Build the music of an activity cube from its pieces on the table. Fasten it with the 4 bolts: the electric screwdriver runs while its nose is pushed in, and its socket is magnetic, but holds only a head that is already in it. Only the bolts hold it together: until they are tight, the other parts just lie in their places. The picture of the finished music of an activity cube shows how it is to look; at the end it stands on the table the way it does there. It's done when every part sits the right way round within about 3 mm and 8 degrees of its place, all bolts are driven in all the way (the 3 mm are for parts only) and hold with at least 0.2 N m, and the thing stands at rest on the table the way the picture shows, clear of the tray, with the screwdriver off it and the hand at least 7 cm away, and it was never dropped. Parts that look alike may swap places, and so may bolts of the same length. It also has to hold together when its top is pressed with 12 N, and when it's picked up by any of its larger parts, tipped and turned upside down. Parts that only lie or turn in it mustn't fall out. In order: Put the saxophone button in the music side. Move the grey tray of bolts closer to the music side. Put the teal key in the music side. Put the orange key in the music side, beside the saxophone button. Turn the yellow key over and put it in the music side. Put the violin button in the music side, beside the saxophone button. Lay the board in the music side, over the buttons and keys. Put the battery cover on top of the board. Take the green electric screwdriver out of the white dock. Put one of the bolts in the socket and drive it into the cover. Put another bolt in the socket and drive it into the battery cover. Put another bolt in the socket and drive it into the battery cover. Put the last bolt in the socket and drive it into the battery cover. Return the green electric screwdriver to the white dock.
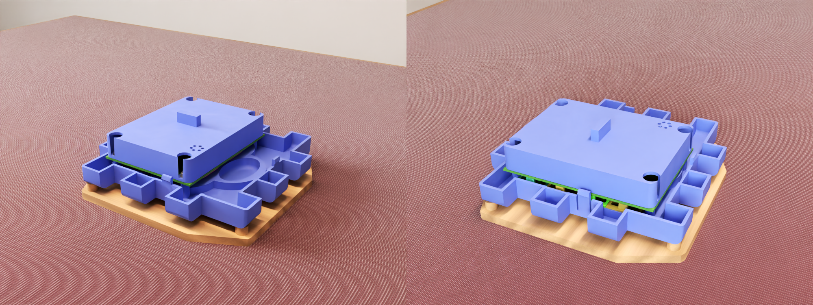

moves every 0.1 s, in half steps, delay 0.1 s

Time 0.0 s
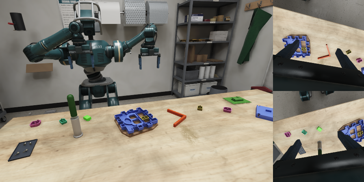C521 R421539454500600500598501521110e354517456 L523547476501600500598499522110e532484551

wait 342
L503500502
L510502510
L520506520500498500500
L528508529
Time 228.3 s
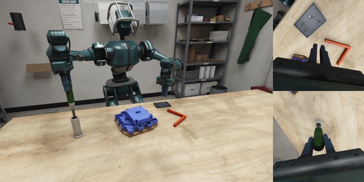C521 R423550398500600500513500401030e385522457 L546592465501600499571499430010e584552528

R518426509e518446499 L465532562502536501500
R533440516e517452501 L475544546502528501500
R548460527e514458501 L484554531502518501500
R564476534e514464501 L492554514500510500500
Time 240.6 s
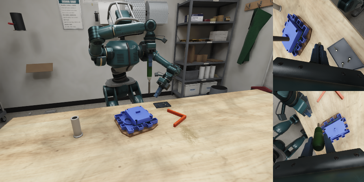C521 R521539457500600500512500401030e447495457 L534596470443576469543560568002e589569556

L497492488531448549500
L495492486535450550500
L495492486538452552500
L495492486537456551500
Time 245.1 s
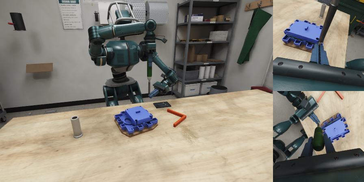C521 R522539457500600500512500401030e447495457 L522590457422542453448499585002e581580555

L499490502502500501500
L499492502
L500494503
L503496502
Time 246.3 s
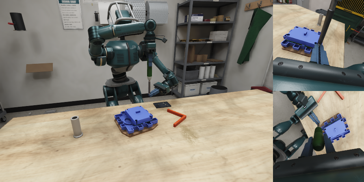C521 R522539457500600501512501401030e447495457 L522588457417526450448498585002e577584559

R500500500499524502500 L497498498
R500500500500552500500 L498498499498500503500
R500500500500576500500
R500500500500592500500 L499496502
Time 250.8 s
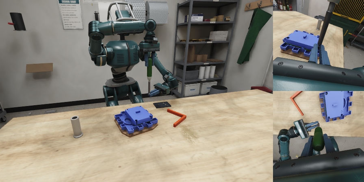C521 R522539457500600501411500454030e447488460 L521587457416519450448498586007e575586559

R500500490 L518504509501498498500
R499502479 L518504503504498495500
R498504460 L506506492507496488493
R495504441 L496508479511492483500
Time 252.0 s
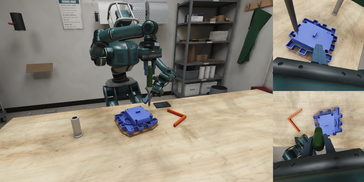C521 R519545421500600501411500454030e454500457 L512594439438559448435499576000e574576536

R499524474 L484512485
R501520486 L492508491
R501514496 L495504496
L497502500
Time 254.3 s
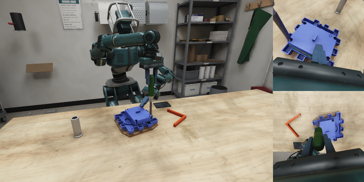C521 R520554416500600501411500454030e458506457 L507597435441561448434499575000e569576532

R499510502
R499510502
R499510502
R500510500
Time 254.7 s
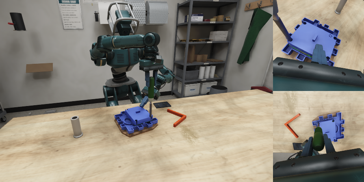C521 R520556416500600501411500454030e457507456 L507597435441561448434499575000e569576532

R500508500
R500508500
R500508500
R500510500
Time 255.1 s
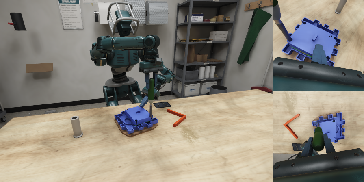C521 R520559416500600501411500454030e457508456 L507597435441561448434499575000e569576532

R500510500
R500508500
R500504500
R500498500
hold
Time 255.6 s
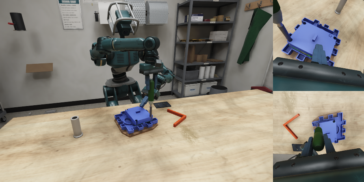C521 R520561416500600501411500454030e457509455 L507597435441561448434500575000e569576532

hold
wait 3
R499502502 L500504500
R499508502 L500512500
R500514500 L500518500
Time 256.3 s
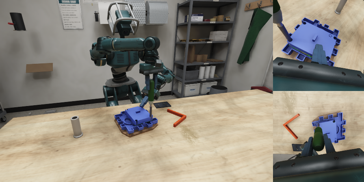C521 R520561416500600501411500454030e457509455 L507597435441561448434500575000e569576532

R500516500 L500520500
L500518500
R500512500 L500518500
L500522500
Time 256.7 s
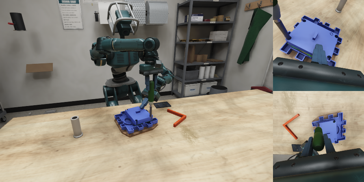C521 R520561416500600500411500454030e456509455 L507600435441561447434500575000e569577533

hold
L502520501
R501512498
R501514498
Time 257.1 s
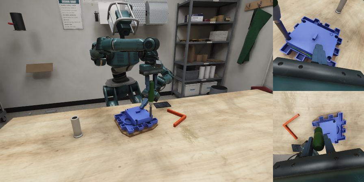C521 R520561416500600500411500454030e456509455 L507600435440560447434500575000e568578533

hold
L503518502
hold
L502518501
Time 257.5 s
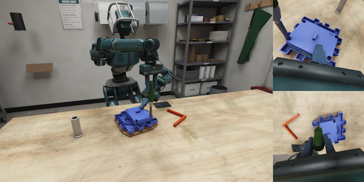C521 R520562416500600500411500454030e457509455 L507600435440560447434500575000e568578533

hold
hold
R501514498
hold
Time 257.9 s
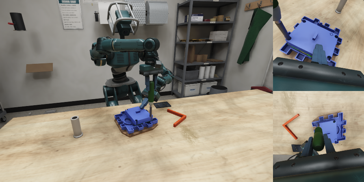C521 R520562416500600500411500454030e457509455 L507600435440560447434500575000e568578533

hold
hold
hold
hold
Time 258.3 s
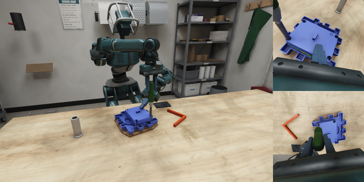C521 R520562416500600500411500454030e457509455 L507600435440560447434500575000e568578533

hold
R500514500
hold
hold
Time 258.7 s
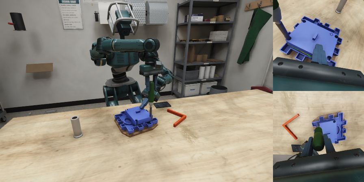C521 R520562416500600500411500454030e457509455 L507600435440560447434500575000e568578533

hold
L502520501
hold
R501514498 L502518501
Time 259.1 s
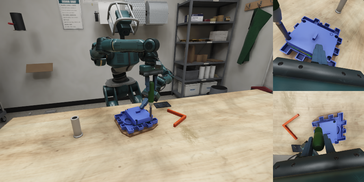C521 R520562416500600500411500454030e456509455 L507600435440560447434500575000e568578533

hold
hold
hold
hold
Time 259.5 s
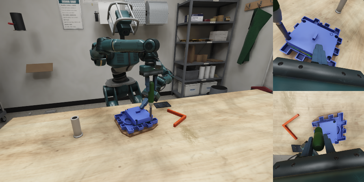C521 R520563416500600500411500454030e456510455 L507600435440560447434500575000e568578533

L502520501
R501514498
L502518501
hold
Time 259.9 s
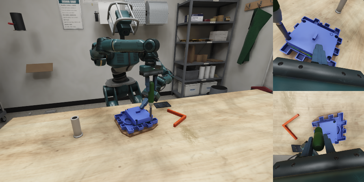C521 R520563416500600500411500454030e457510455 L507600435440560447434500575000e568578533

hold
hold
R500514500 L502520501
hold
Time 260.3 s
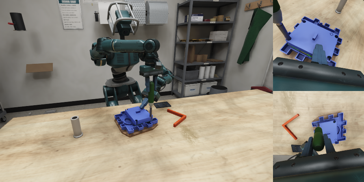C521 R520563416500600500411500454030e457510455 L507600435440560447434500575000e568578533

hold
hold
L502518501
hold
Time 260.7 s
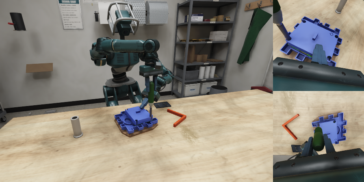C521 R520563416500600500411500454030e456510455 L507600435440560447434500575000e568578533

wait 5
R501512498
R501506498
R501502498
R501502498
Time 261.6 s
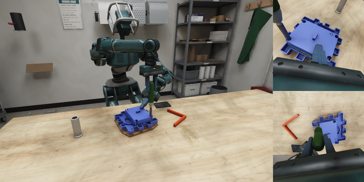C521 R520563416500600500411500454030e457510455 L507600435440560447434500575000e568578533

hold
R500508500
R498512499
R498516499
R500518497
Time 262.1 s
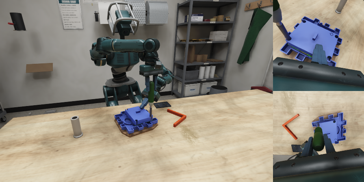C521 R520563416500600500411500454030e456510455 L507600435440560447434500575000e568578533

hold
R500512497
R500510500
R500504500
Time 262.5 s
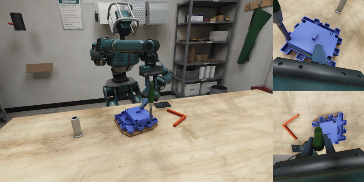C521 R520563416500600500411500454030e456510455 L507600435440560447434500575000e568578533

R500498497
R500488497
R500478500
R499462502
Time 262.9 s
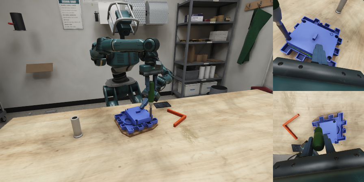C521 R520562416500600501411501454030e456509455 L507600435440560447434500575000e568578533

R500456500
R500464500
R501474498
R501486498
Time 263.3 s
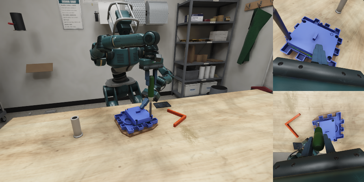C521 R520554416500600501411500454030e458506456 L507600435440560447434500575000e568578533

R501494498
hold
hold
hold
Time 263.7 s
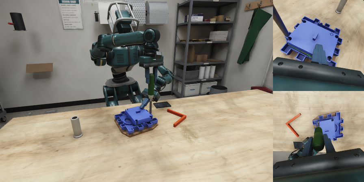C521 R520552416500600501411500454030e458505457 L507600435440560447434500575000e568578533

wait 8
L502516504
R500498500 L502512504
R499494502 L504504505
R498486509 L505494506502502497500
R494478521 L512484514502506491514
R490472535 L520472523498512483510
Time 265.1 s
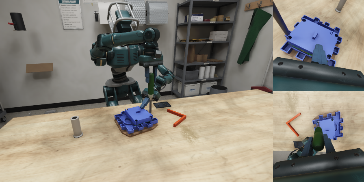C521 R520551417500600501411500454030e457505457 L508599436440561448434500576000e569577533

R484470551 L532474534495520474500
R483468565 L541482542494528465500
R481468574 L549492551493538457500
R482470577 L556500558493548450500
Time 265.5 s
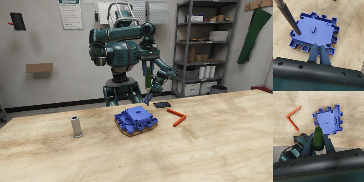C521 R517545429500600500411500454030e448498455 L516594444447572455449516585010e576572534

R483474568 L561504562496554446500
R486480555 L563506563496556446500
R491486541 L564506567499560449500e537452514
R495490526 L568506570503564450500
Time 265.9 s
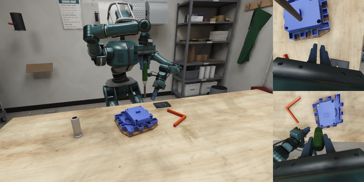C521 R513540442500600500411500454030e441493455 L529595457463588469495531595010e585563537

R497494513 L568506570508566453500
R499496504 L569508571510568457500
L564510567512566461500
L555514560513560467500
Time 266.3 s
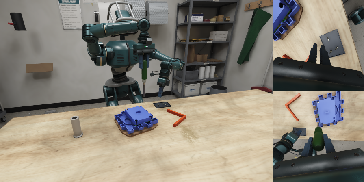C521 R513539444500600501411500454030e439492456 L543596471484598487548519586010e591554541

L548524549513552473500
L536536538511540479500
L525546527508526486500
L512550517503516492500
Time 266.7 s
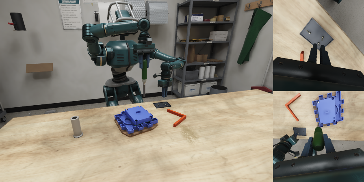C521 R513539444500600501411500454030e439492456 L552602481500600498576502565010e594551544

L505542509502506497500
L502530504501502498500
L500518500e500500500
hold
